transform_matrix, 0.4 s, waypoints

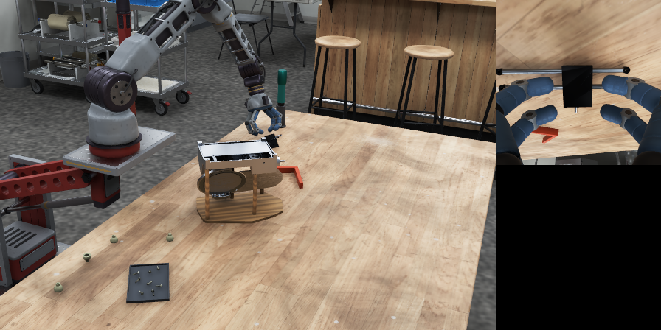R 617 496 42, 37 -21 -91, 50 87 0, 49, tips 18 -33 132, 18 32 132, -18 33 132, -18 -33 132. Base. Camera 1390 -1455 825, -36 84 -40, 91 41 2
matrix: -0.784 0.501 0.366 0.617 0.455 0.865 -0.211 0.496 -0.423 0.001 -0.906 0.042; gripper: 0.049; thumb: 0.018 -0.033 0.132; index: 0.018 0.032 0.132; middle: -0.018 0.033 0.132; ring: -0.018 -0.033 0.132
base: 0.000 0.000 0.000

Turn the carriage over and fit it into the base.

matrix: -0.682 0.505 0.530 0.621 0.400 0.863 -0.308 0.494 -0.613 0.002 -0.790 0.039; gripper: 0.050; index: 0.018 0.033 0.132
